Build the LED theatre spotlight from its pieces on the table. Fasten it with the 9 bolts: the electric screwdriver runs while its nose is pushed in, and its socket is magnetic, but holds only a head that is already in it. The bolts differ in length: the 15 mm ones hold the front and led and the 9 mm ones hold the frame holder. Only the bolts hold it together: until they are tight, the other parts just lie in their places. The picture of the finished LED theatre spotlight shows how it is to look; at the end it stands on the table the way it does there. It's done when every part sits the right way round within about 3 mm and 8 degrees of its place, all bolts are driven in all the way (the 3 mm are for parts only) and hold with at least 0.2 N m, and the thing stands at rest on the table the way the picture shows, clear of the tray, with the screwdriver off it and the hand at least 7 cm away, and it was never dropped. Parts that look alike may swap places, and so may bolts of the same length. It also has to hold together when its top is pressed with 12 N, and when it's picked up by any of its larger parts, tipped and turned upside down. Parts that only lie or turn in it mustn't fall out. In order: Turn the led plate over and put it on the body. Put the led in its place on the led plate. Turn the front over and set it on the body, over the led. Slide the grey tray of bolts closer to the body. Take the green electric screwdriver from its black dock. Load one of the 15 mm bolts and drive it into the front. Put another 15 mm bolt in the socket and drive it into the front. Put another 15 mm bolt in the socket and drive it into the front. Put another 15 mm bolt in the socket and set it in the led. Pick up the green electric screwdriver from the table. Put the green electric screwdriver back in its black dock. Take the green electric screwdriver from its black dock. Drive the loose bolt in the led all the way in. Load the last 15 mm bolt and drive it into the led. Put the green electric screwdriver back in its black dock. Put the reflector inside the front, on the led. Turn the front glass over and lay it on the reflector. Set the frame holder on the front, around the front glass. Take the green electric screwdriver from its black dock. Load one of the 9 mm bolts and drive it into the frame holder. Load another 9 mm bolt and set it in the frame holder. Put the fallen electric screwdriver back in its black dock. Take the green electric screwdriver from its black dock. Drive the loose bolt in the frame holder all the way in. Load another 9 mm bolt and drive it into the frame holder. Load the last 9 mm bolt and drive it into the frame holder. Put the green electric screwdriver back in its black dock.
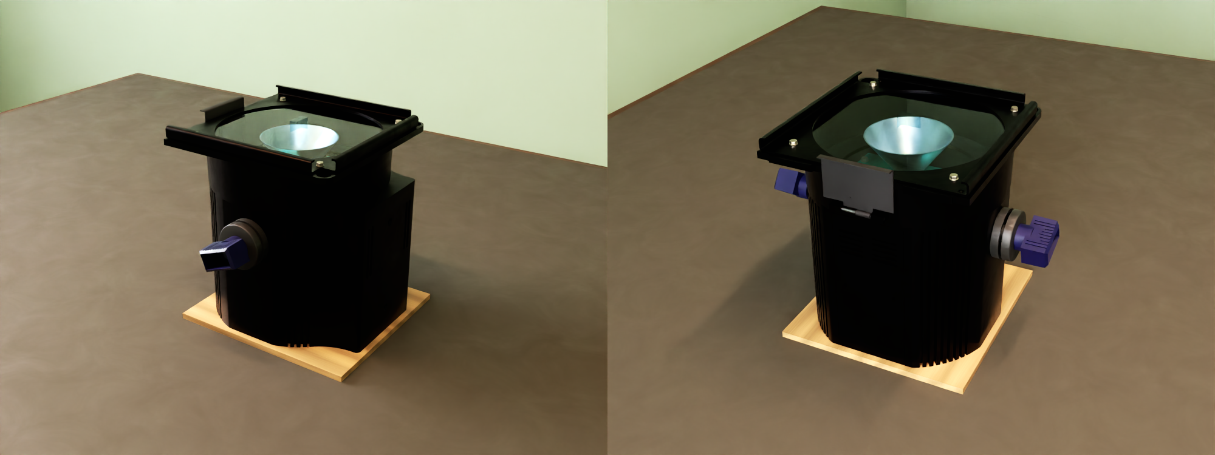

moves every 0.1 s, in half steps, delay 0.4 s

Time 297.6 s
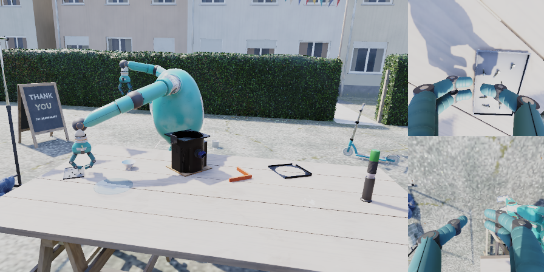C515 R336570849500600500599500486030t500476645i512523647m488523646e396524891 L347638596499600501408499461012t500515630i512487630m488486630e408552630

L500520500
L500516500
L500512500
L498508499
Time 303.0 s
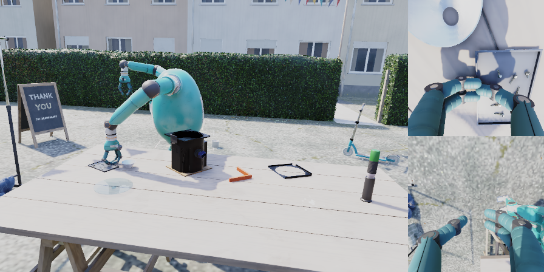C515 R335570849500600500599500486030t500476645i512523647m488523646e396524891 L375644628498600499438498422000t500508628i512500627m488500627e432536621

Lt500487493
Li500505498
Lt500487492m500505497
hold
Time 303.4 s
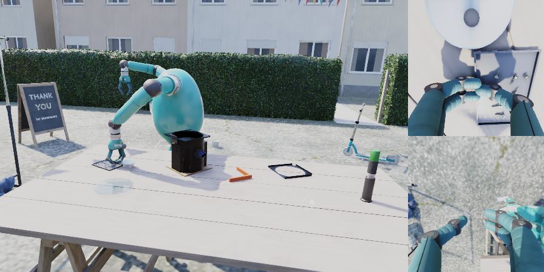C515 R336570849500600500599500486030t500476645i512523647m488523646e396524891 L378644632498600500440499420000t500507628i512500627m488500627e433535620

L514512512
hold
L509512508
L502512504502500497500
L500516503t500489493i500503498m500503498
Lt500497498i500496501m500496501
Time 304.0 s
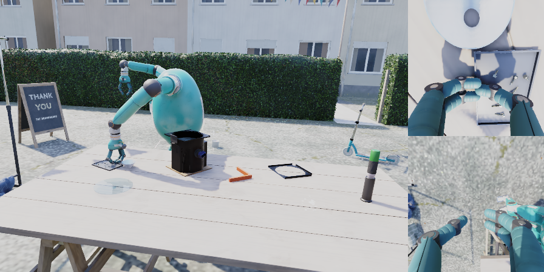C515 R336570849500600500599500486030t500476645i512523647m488523646e396524891 L378643632498600500440499420000t500507628i512500627m488500627e433535620

L502516504t500506501i500489503m500489503
Lt500509502i500488504m500488504
Li500488505m500487505
Li500488507m500487507
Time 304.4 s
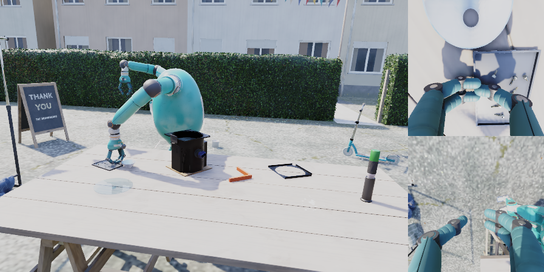C515 R336570850500600500599500486030t500476645i512523647m488523646e396524891 L378644631499600500440500420000t500506628i512499627m488499627e433535620

Lt500504502i500488507m500488506
Li500488507m500493503
L503512502t500504502i500487508m500500499
Lt500504503i500487509m500503499
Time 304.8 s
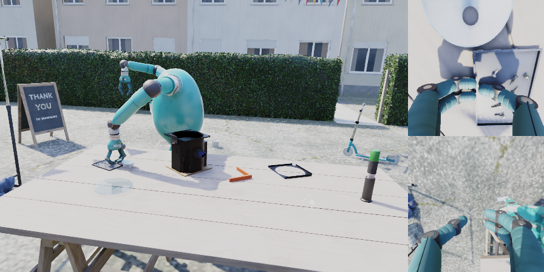C515 R336570850500600500599500486030t500476645i512523647m488523646e396524891 L377644632499600501440500420003t500513628i512492626m488492627e433536620

Lt500504503i500486509
Li500498502
Lt500504504
Li500499501
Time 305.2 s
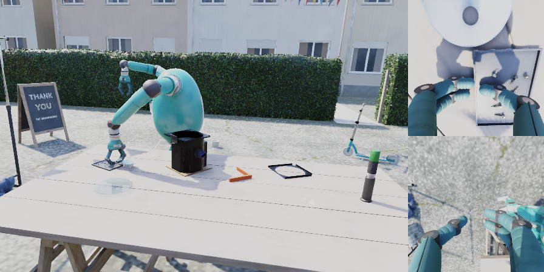C515 R336570850500600500599500486030t500476645i512523647m488523646e396524891 L377644632499600500439500420012t500514628i512487629m488483631e433536620

Li500500501
Lt500504505
Li500500501
Li500501501
Li500501500
Lt500505505
Li500501500
Lt500505506i500502499
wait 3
Lt500506506
hold
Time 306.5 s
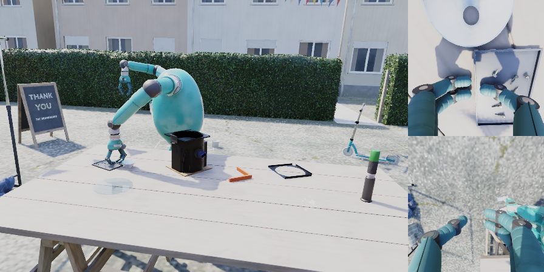C515 R336570850500600500599500486030t500476645i512523647m488523646e396524891 L377644632499600500440499420012t500514629i512485631m488486631e433536620

hold
hold
hold
Lt500507507
hold
hold
hold
Lt500508506
hold
hold
hold
hold
hold
hold
hold
hold
hold
Lt500508507
hold
hold
Lt500509506
hold
hold
hold
Lt500508506
hold
hold
hold
hold
Lt500508505
hold
Lt500507505
hold
hold
hold
hold
hold
hold
hold
hold
hold
Lt500506506
Lt500506505
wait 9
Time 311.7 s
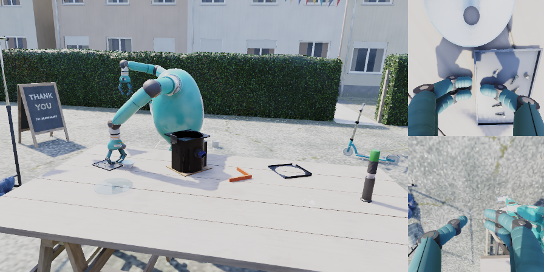C515 R336570850500600500599500486030t500476645i512523647m488523646e396524891 L378644632499600500440499420012t500515629i512486631m488486631e433535620

hold
hold
hold
Lt500506506
hold
hold
hold
hold
hold
hold
hold
Lt500506505
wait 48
L506512502
L509508501501500496500
L512494501502494494500
L510472500501486496500
L497444498501466498500t500502503
L482422497500440500500t500497498
L460434494500426497500t500495497
L431462486500422497500t500496496
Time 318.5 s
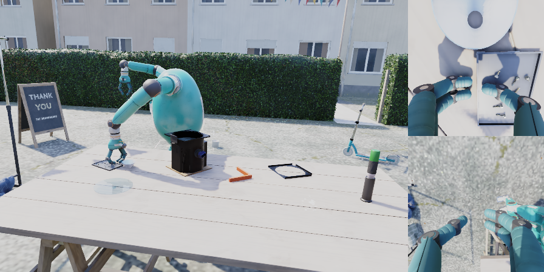C515 R336570850500600500599500486030t500476645i512523647m488523646e396524891 L379642632501600500442501418016t500519632i512486631m488486631e433535620

L409486483500422500500e444534507
L401496482498422499500t500499499
L399496481498422499500
L402500483498422499500
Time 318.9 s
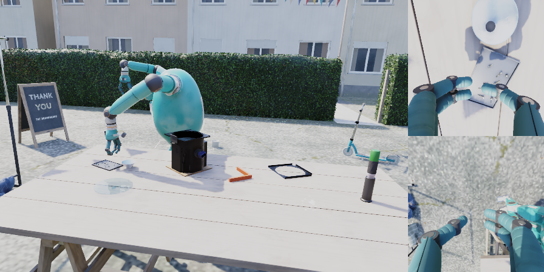C515 R336570850500600500599500486030t500476645i512523647m488523646e396523891 L373628631501600501484501401014t500517631i512486631m488486631e435528621

L403494481497424500500
L405492483497426500500
L423492485497438500500
L446496489497458500500
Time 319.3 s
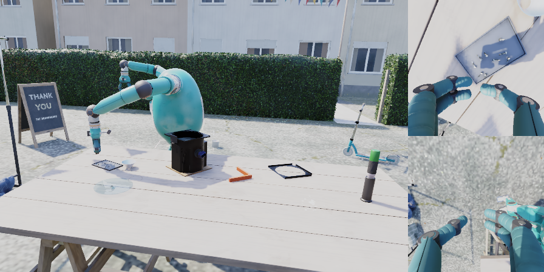C515 R336570849500600500599500486030t500476645i512523647m488523646e396523891 L351627627502600501542500409012t500515630i512486631m488486631e421537623

L472500495497478500500
L490502498
L498502499500498500500
hold
